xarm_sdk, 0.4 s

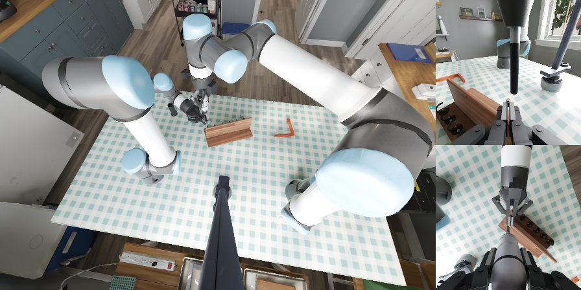R 329 133 350, 2 2 -100, 90 -43 0, 35. L 348 152 165, -48 -84 -24, -87 50 -1, 2. Camera -100 9 842, 42 6 -91, 15 -99 0
right.set_servo_cartesian([329.4, 133.1, 349.6, 179.8, -1.6, 64.3])
right.set_gripper_position(352)
left.set_servo_cartesian([348.1, 152.1, 165.2, -178.0, -75.9, -121.8])
left.set_gripper_position(20)

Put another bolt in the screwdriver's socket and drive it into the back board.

right.set_servo_cartesian([335.4, 128.0, 340.4, 179.9, -1.6, 64.6])
right.set_gripper_position(262)
left.set_servo_cartesian([348.2, 151.9, 165.2, -178.0, -75.9, -121.8])
left.set_gripper_position(4)
